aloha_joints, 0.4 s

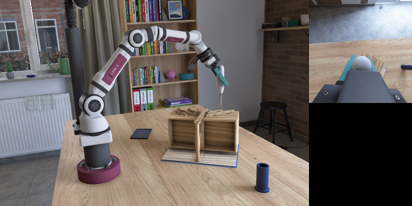R joints -12 34 65 -31 59 13, 597 74 301, 54 -10 -84, -17 -98 0, 33. Camera -18 -1036 523, 24 94 -23, 96 -26 -6
[-0.207, 0.598, 1.138, -0.544, 1.024, 0.223, 0.42]

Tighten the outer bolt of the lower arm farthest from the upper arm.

[-0.201, 0.598, 1.148, -0.533, 1.009, 0.223, 0.01]
